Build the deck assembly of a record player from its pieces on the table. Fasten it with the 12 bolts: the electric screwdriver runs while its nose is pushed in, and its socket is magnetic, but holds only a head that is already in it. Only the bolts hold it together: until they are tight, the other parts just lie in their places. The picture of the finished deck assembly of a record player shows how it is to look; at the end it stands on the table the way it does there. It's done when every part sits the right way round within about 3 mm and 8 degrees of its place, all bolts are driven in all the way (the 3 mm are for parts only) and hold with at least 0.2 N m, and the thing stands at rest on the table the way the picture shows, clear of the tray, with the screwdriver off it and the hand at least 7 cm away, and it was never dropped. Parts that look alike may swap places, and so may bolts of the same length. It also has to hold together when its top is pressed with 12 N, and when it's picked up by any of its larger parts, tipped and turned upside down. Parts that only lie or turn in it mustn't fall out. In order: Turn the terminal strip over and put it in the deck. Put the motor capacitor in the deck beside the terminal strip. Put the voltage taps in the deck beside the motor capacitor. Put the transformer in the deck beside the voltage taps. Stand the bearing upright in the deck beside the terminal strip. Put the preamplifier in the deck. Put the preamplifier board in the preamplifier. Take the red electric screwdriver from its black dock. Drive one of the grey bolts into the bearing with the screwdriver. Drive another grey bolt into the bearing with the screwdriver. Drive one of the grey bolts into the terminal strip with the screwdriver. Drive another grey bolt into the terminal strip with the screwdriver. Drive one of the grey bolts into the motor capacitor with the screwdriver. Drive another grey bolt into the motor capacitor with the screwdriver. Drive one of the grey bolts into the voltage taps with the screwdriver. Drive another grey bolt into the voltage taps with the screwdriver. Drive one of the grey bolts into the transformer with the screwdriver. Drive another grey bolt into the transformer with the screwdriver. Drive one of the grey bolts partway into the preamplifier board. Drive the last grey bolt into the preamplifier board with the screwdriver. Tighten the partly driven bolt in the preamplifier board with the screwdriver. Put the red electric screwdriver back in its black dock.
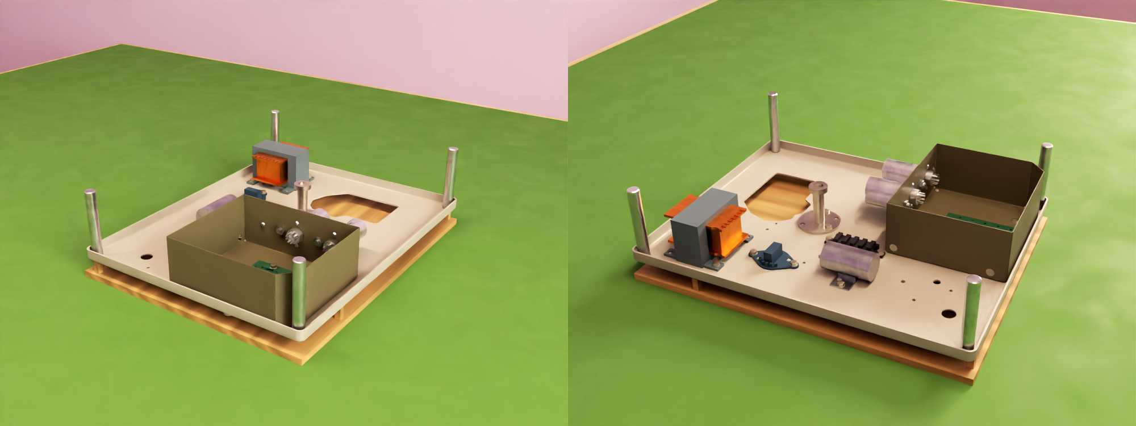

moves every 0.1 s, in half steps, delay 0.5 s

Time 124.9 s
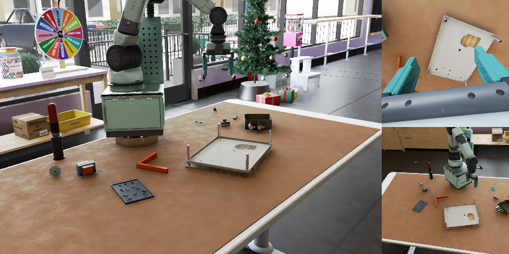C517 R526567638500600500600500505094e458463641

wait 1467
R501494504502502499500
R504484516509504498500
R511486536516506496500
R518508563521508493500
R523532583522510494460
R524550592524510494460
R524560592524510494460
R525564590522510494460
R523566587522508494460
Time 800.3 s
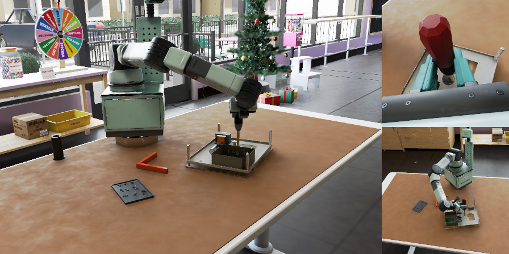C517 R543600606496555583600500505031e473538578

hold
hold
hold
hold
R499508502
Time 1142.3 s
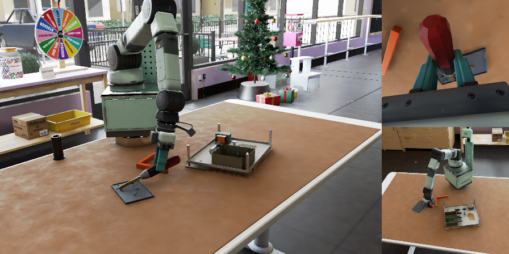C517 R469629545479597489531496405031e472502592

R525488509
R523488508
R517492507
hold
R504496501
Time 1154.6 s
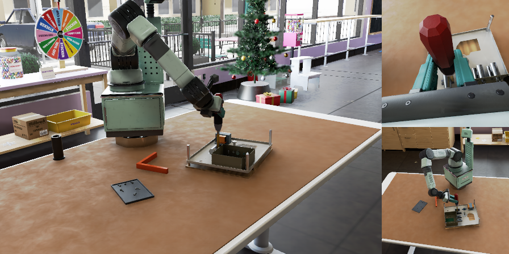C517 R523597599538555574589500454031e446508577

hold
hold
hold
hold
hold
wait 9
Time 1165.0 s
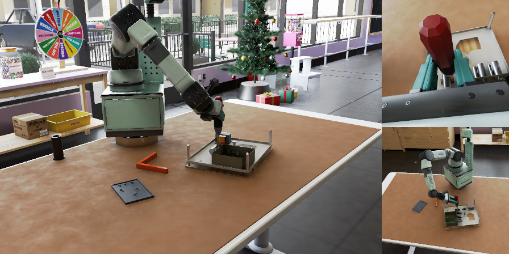C517 R523600599538555574589500454031e447511576

hold
hold
R500508500
hold
hold
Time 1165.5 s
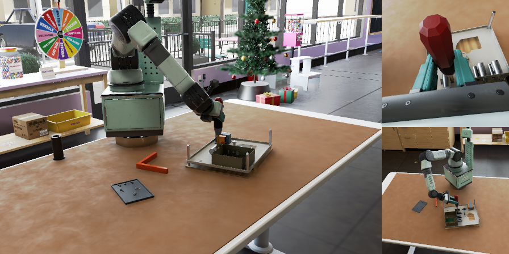C517 R523601598538554575589500454031e447512576

R499506502
hold
hold
R500506500
hold
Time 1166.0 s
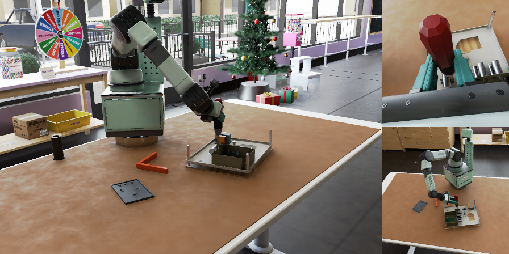C517 R523601598538554575589500454031e447512576

hold
hold
R499508502
hold
hold
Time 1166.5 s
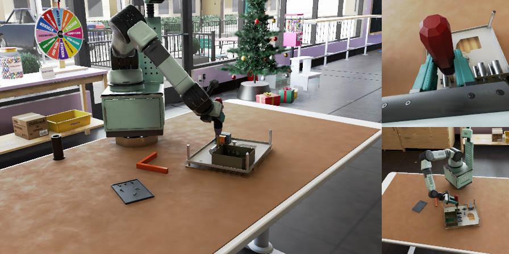C517 R523601599538554575589500454031e447512576

hold
hold
hold
hold
hold
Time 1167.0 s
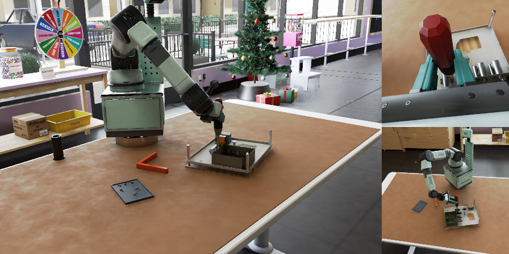C517 R523602599538554575589500454031e447512576

hold
R500508500
hold
hold
hold
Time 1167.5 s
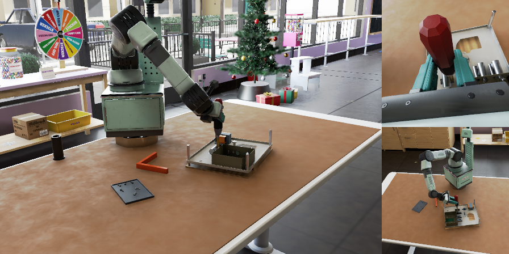C517 R523602599538554575589500454031e447512575

hold
hold
hold
hold
hold
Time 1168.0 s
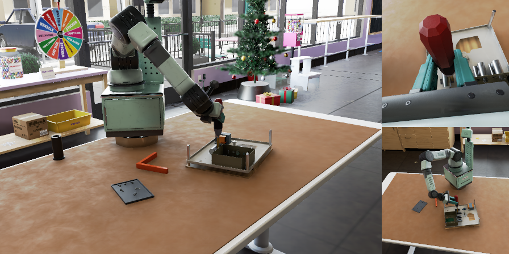C517 R523602598538554575589500454031e447512575

R499508502
hold
hold
hold
hold
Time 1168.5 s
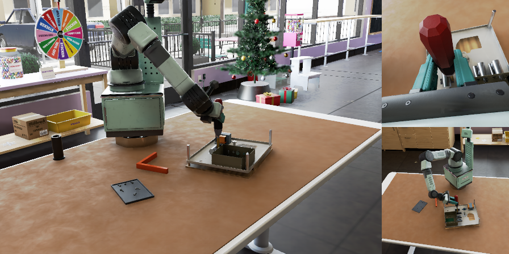C517 R523602598538554575589500454031e447512575

hold
hold
hold
hold
hold
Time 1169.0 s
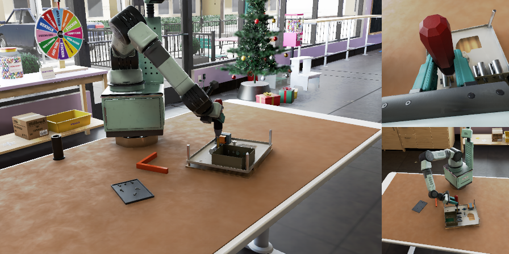C517 R523602599539554575589500454031e447512575

hold
hold
R500506500
hold
hold
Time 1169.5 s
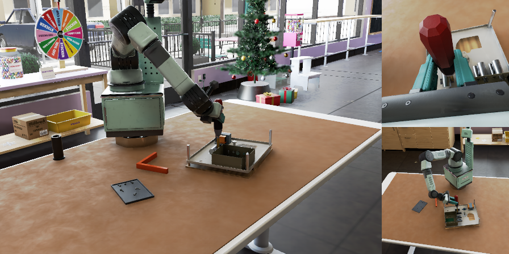C517 R523602599538554575589500454031e447512575

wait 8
R499504502
R500496500
R500482500
R500462500
R500444500
R501442498
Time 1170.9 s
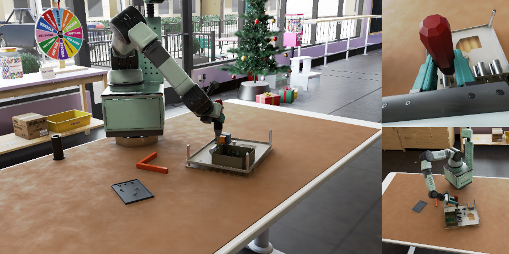C517 R523602599538554575589500454031e447513575

R499454498
R498474499
R500490500
hold
hold
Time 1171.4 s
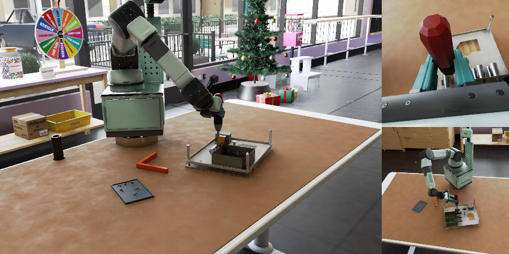C517 R523596599538555574589500454031e446507577

hold
hold
hold
hold
hold
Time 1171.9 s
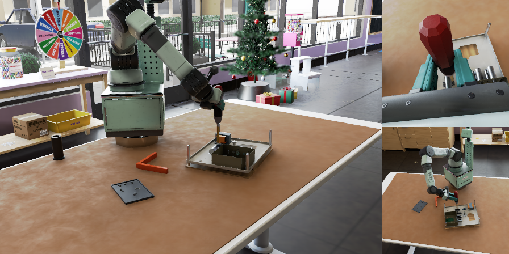C517 R523590598538555574589500454031e445503580

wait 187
R497492497
R491474493
R478458481500502500500
R456454463
R434458446500504500500e446474508
R424468437500506500500
R422478437499506502500
R419486434499508502500
R421490439500508500500
R418494436498508499500
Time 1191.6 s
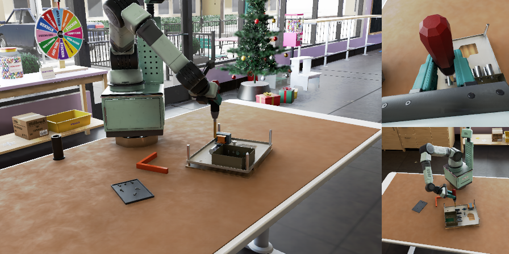C517 R519583595539555574588500453031e441498582

R421498434498508499500
R419500434500510500500
R420504436500512500500e452518493
R421506434499512502500
R419510434499514502500
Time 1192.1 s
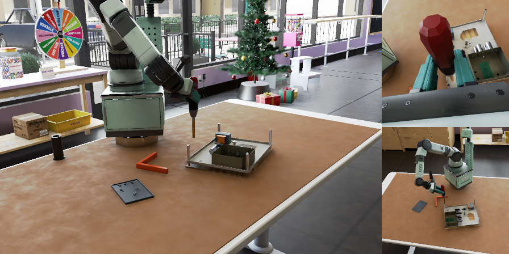C517 R498577578543556571585500448031e427495583

R420510436500514500500
R420512436501514498500
R419516434500514500500
R420520436500516500500
R424526437501518498500
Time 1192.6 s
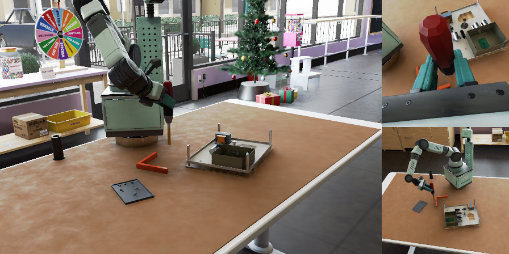C517 R477578561550557566580500440031e415498582

R426532438501518498500
R431542441503518497500
R446546454503516497500
R468546473502514499500
R487534486500510500500
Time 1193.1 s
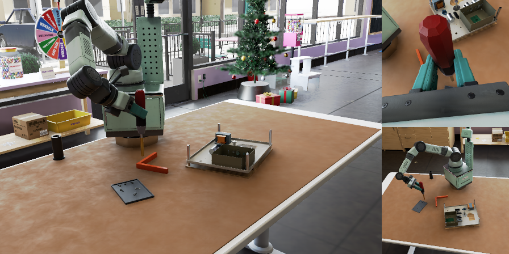C517 R455582545558557559571500430031e406507579

R497516495
hold
R500500500
hold
hold
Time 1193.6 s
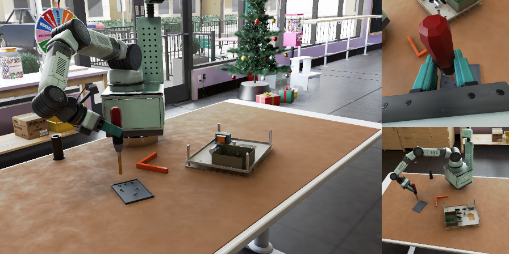C517 R440593532567555550560500420031e398522574

hold
hold
hold
hold
R500498500501500498500
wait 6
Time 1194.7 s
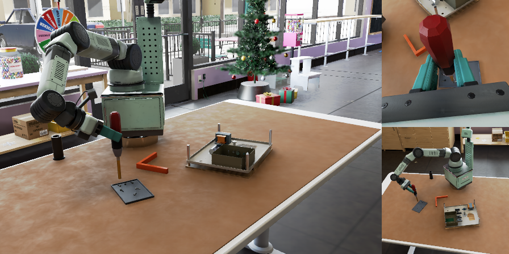C517 R439595531568555549558500419031e398523574

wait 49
R500502500
R498510499
R498520499
R499530498
R501530498
R500526500
R499518502
R500512500
R500508500
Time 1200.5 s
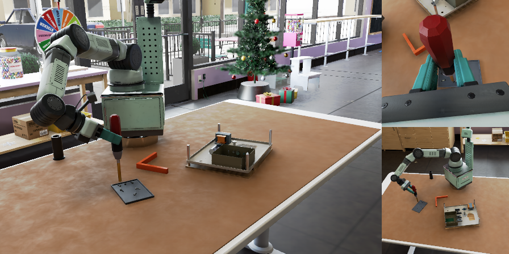C517 R439598531568555549558500419031e398525574

R500506500
R500504500
R500502500
R500502500
hold
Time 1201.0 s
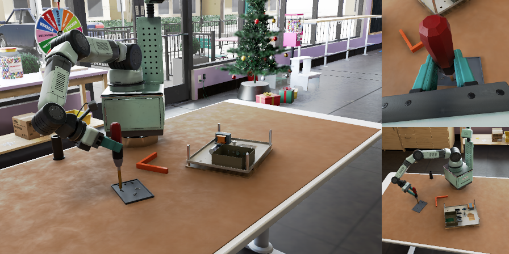C517 R439604531568555549558500419031e398529573

R501502498500502500500
R501502496500508500500
R504502495500516500500e479490509
R507502491500524500500
R507502490500528500500
R508500488500530500500
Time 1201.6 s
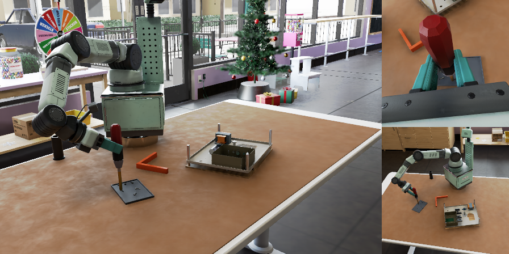C517 R439605531568555549558500419031e398530572

R505500489499528502500
R505502491498522501500
R502502494498514499500
R501500496500508500500
hold
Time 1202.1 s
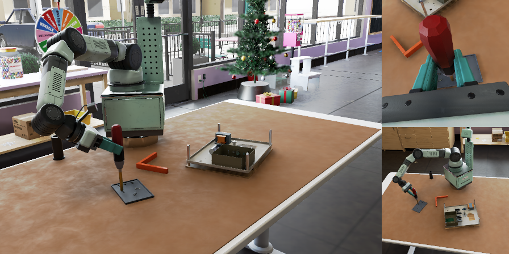C517 R440605530575554538545500411031e394527575

R500498500
R500496500
R500492500
R501486502498498499500
R500480508494496498500
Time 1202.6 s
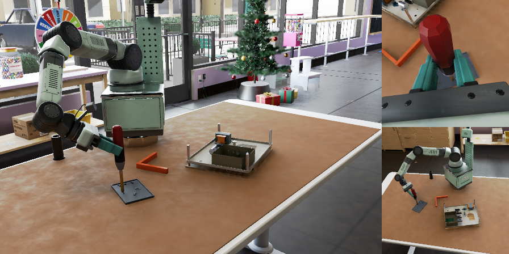C517 R441605528580554525529500404031e390523577

R497480518488494499500
R496486530478490498500
R493492540472486496500
R490498545469482498500
R487502546469482498500
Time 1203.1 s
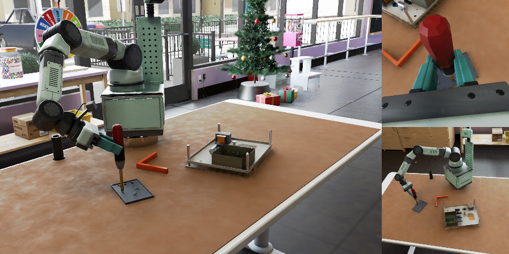C517 R441604528580555525529500404031e390521578

R487504546468482497500
R483508545468482497500
R483510545467480499500
R481512545469480500500
R481514545469480500500
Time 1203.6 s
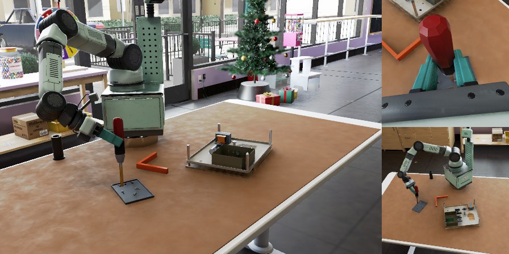C517 R440601536578558521539481410031e386513584

R481518540471482500500
R479522540469480500500
R480522536469480500500
R478524535469480500500e461510529
R479524531471480500500
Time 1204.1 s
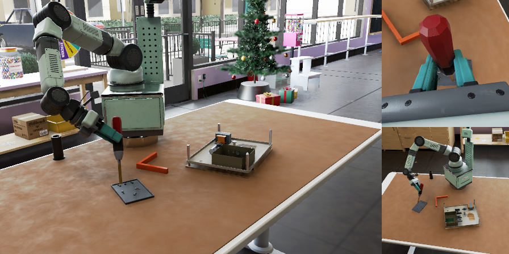C517 R436604548576563516553456427031e378507592

R477524529470478502500
R478526527470478502500
R475528524470478502500
R474530520470480502500
R474532518470478502500
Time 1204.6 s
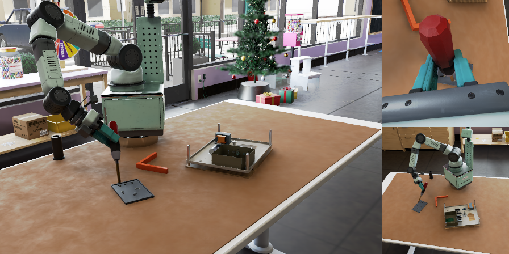C517 R431610558573568511563439453031e369507599

R478532513472478503500
R478532506472478505500
R483528502476482504500
R490522497483488502500
R495514495491494502500
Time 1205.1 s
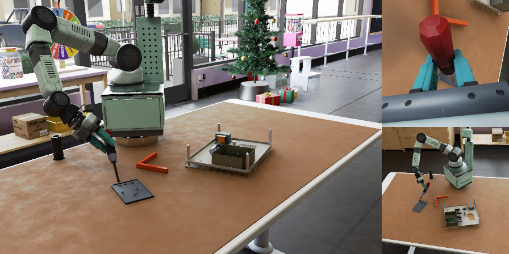C517 R425617565570571506571432483031e361511606

R499506498496496501500
hold
hold
hold
hold
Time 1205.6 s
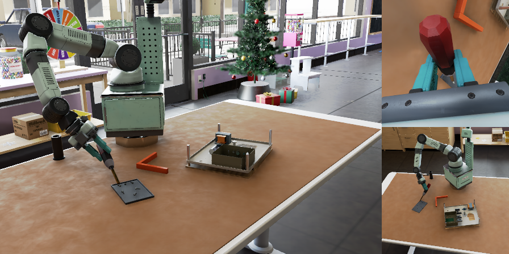C517 R421625566567574501574433511031e356517608

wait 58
R499498498
R502500492
R506502487
R509504484
R509504484
R509506484
R509506484
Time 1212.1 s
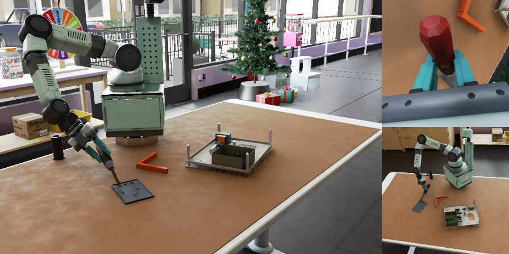C517 R420626566567575501574434513031e356518608

R508504486
R505502489
R502502492
R502500494
R504500495
